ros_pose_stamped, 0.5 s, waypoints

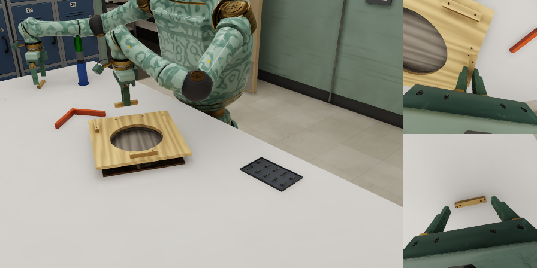R 504 -536 796, 0 0 -100, -62 -79 0, 95. L 443 71 863, -3 -5 -100, -31 -95 6, 12. Base. Camera 1091 1198 1402, -58 -67 -46, -76 66 0
right_pose: {position: {x: 0.5039, y: -0.5357, z: 0.7965}, orientation: {x: -0.945, y: 0.326, z: -0.001, w: 0.000}}
right_gripper: {position: 0.0948}
left_pose: {position: {x: 0.4427, y: 0.0709, z: 0.8631}, orientation: {x: 0.987, y: -0.157, z: -0.012, w: 0.027}}
left_gripper: {position: 0.0117}
base: {forward: 0.0000, left: 0.0000, turn_left: 0.000}

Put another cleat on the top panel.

right_pose: {position: {x: 0.5038, y: -0.5356, z: 0.7963}, orientation: {x: -0.945, y: 0.326, z: -0.001, w: 0.000}}
left_pose: {position: {x: 0.4400, y: 0.0800, z: 0.8290}, orientation: {x: 0.979, y: -0.203, z: -0.004, w: 0.004}}
left_gripper: {position: 0.0005}
